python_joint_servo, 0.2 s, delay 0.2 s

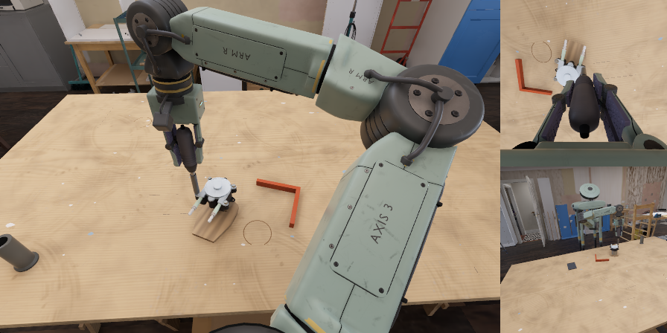R joints 45 114 -73 107 -61 98 -104, 643 112 217, -1 1 -100, 14 99 0, 31. Torso joints 581. Base. Camera 239 -3 556, 73 -3 -68, -4 -100 0
arm.servo_j([0.783, 1.998, -1.278, 1.861, -1.073, 1.705, -1.824])
arm.gripper.move(0.031)
torso.move(0.581)
base.move(0.000, 0.000, 0.000)

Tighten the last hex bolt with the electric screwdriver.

arm.servo_j([0.784, 1.991, -1.285, 1.868, -1.080, 1.698, -1.823])
arm.gripper.move(0.015)
